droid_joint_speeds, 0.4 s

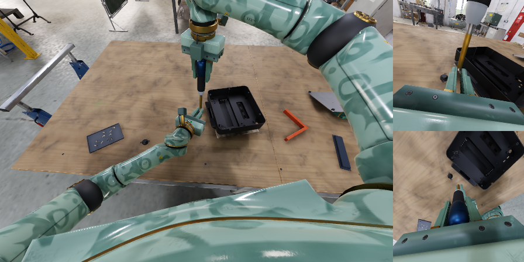R joints 99 24 -78 87 135 -128 -33, 530 -103 255, -1 0 -100, -62 -79 1, 34. L joints 39 13 -70 97 -17 -45 -104, 518 -97 84, 79 -56 -24, -58 -81 0, 10. Torso joints 283. Base. Head -11 59. Camera 155 -13 542, 50 -10 -86, -19 -98 0

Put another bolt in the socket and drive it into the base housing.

[0.10, 0.03, -0.01, -0.04, 0.12, -0.06, -0.01, 1.00, 0.00, 0.00, 0.00, 0.01, 0.00, -0.01, 0.00, 0.91, 0.000, 0.000, 0.000, 0.000, 0.00, 0.00]
